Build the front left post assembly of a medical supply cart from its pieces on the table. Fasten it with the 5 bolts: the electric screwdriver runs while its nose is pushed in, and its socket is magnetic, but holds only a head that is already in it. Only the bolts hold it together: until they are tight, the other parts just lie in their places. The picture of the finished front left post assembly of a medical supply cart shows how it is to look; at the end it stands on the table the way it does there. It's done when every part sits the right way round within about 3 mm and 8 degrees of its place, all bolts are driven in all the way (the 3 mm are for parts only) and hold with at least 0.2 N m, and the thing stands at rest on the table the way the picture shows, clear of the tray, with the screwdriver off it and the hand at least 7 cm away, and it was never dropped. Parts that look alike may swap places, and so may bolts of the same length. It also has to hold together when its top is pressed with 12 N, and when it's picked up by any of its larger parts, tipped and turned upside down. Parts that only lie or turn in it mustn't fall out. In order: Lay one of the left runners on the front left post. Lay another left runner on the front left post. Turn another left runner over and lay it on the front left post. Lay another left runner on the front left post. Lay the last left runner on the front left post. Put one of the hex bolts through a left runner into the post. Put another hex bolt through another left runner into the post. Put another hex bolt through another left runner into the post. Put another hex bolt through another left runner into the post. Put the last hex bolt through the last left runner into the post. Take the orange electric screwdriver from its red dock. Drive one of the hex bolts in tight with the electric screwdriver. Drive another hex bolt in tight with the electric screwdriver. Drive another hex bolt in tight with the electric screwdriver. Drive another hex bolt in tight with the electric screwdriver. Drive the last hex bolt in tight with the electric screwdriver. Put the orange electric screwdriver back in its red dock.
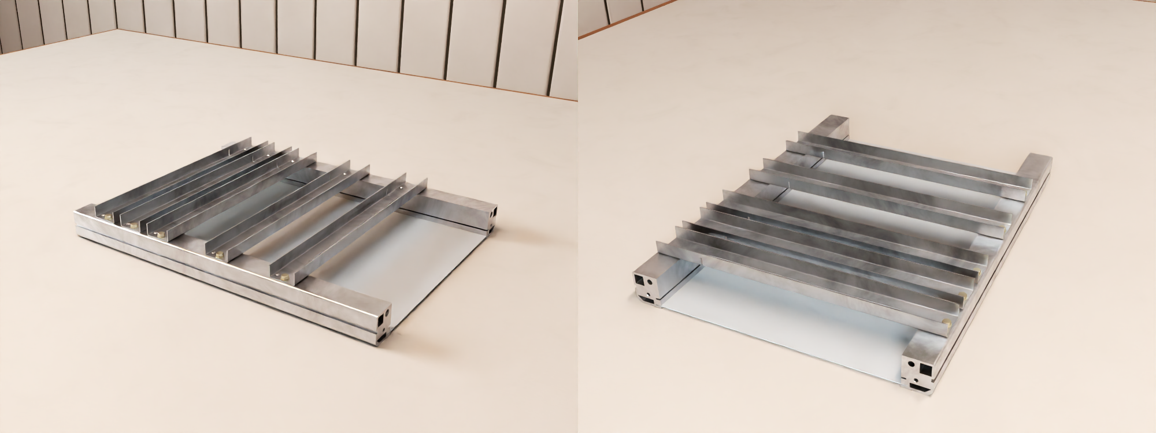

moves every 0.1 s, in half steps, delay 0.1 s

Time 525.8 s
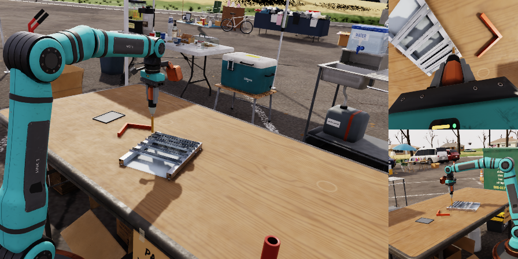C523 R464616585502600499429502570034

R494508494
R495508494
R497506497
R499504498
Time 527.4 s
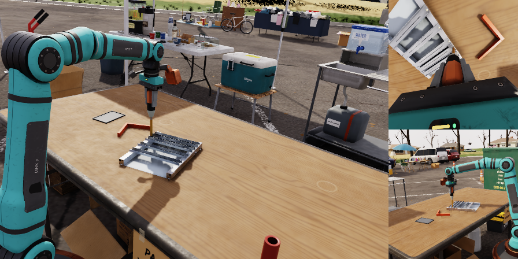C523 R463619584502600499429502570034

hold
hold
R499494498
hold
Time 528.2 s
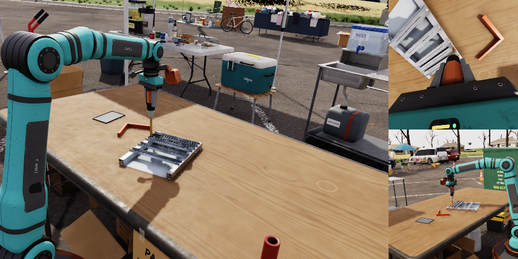C523 R463619584502600499429502570034

hold
hold
R501496498
R500496500
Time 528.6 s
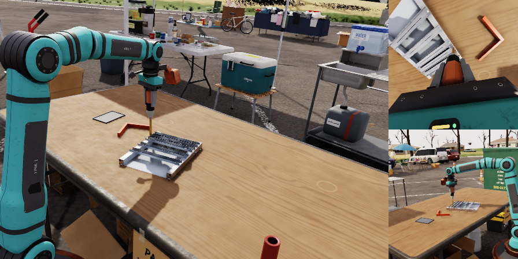C523 R462619583502600499429502570034

R501496502
hold
hold
R500496500
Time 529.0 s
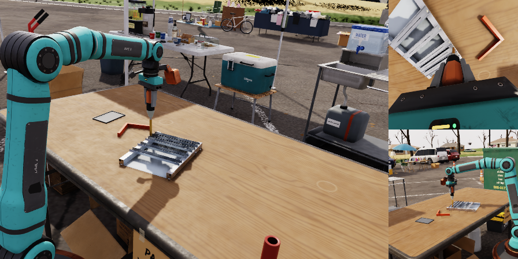C523 R462619584502600499429502570034

hold
hold
hold
hold
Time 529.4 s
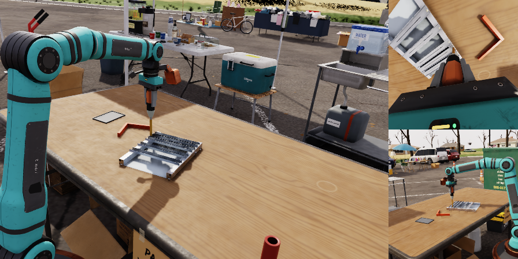C523 R463619584502600499429502570034

hold
hold
hold
R499498498
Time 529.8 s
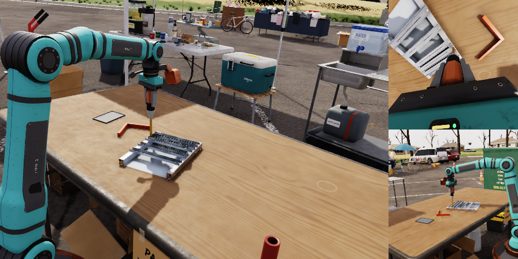C523 R463619584502600499429502570034

R499504498
R499508498
R499512496
hold
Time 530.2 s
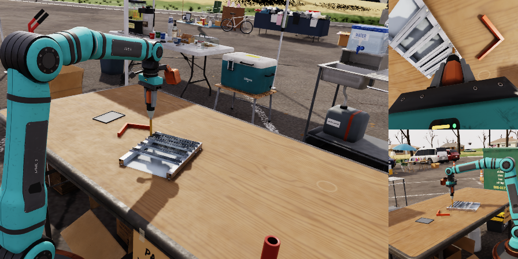C523 R462619584502600500429502570034

R499506496
hold
hold
R499506498
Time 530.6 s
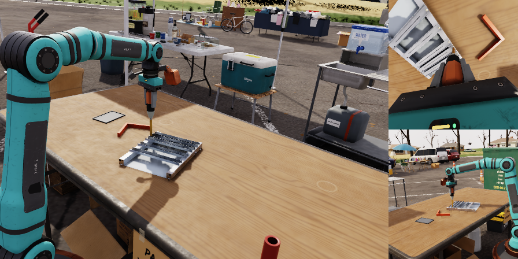C523 R462620584502600500429502570034

R499508498
hold
R499506498
hold
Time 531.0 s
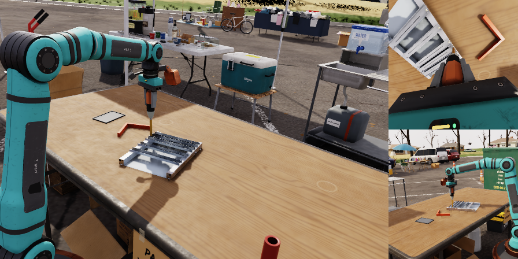C523 R462620584502600500429502570034

hold
hold
hold
hold
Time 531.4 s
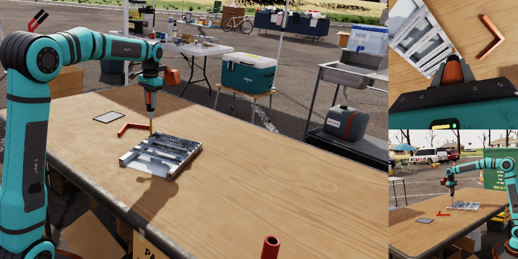C523 R462620584502600500429502570034

hold
hold
hold
hold
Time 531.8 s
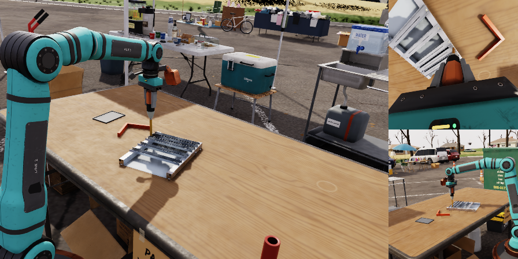C523 R462620584502600500429502570034

R499506496
hold
hold
hold
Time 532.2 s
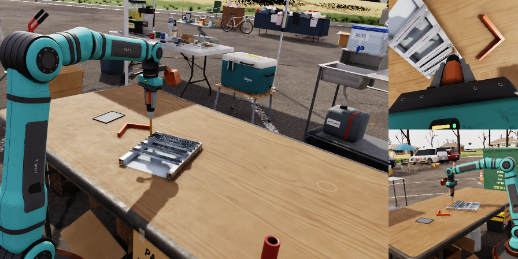C523 R462620584502600500429502570034

hold
hold
hold
hold
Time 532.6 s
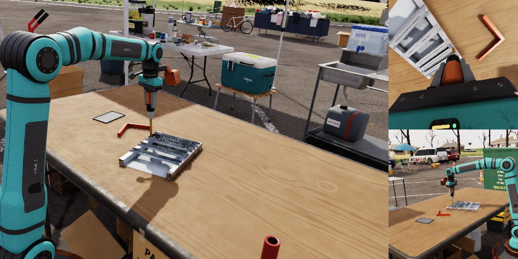C523 R462620584502600500429502570034

hold
hold
hold
hold
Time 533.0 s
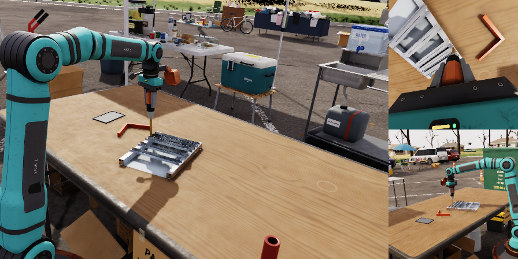C523 R462620584502600500429502570034

hold
hold
R499504498
R497494497
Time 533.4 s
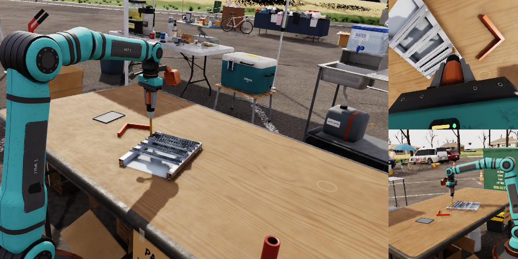C523 R462620584502600500429502570034

R496480499
R500468500
R503460503
R508464509
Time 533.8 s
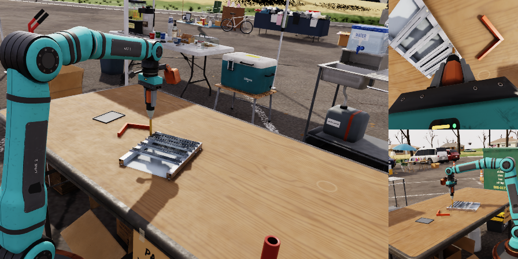C523 R462618584502600499429502570034

R509476511
hold
hold
hold
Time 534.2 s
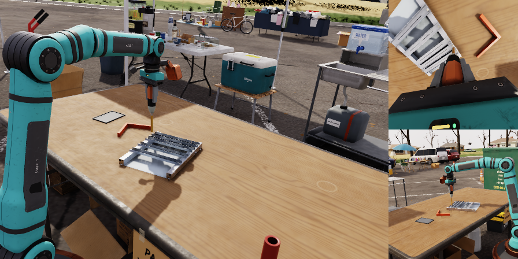C523 R464615586502600499429502570034

hold
hold
R501496498
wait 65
R499496498
R497498495
R495502490
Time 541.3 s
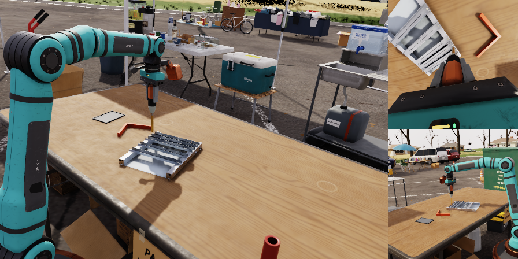C523 R464615586502600499429502570034

R495504488
R493506488
R495506488
R497508491
